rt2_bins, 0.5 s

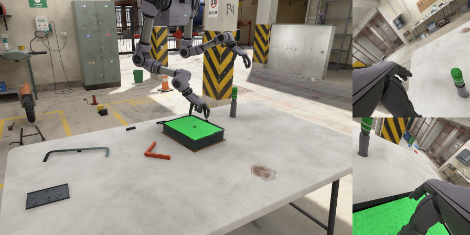R 332 -247 116, -1 3 -100, 97 26 -1, 79, tips 15 0 126, 24 91 128, 5 97 125, -12 41 58, -27 39 53. L 400 270 319, 8 -2 -100, -98 17 -8, 96, tips 15 13 122, 26 -106 124, 5 -106 125, -16 -106 122, -40 -102 103. Base. Camera 914 -1501 641, -47 81 -37, 87 50 -1

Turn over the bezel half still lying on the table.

0 112 104 135 127 128 56 44 128 128 128 128 128 128 128 128 128 128 128 128 128 128 128 128 128 129 128 128 128 0 128 128 128 128 128 128 128 128 128 128 128 128 128 128 128 128 128 128
